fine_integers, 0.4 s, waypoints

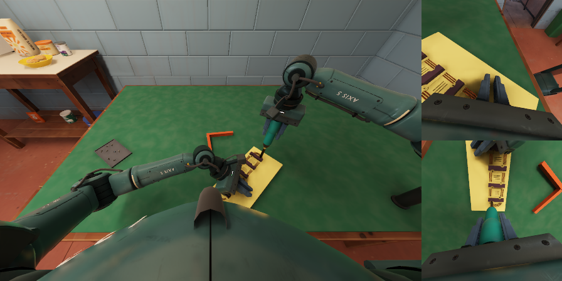R 455 -212 164, 0 0 -100, 50 87 0, 35. L 306 -131 27, -26 -73 -63, -94 34 0, 10. Base. Head 0 48. Camera 108 0 511, 67 0 -74, 0 -100 0
45483,-21218,16423,8097,30329,8,3462,30579,-13099,2736,13444,-19139,6422,973,0,0,0,-13,8358

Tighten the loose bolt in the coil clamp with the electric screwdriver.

45472,-21173,15219,8092,30331,17,93,30569,-13069,2542,13474,-19170,6387,986,0,-7,0,-35,8352
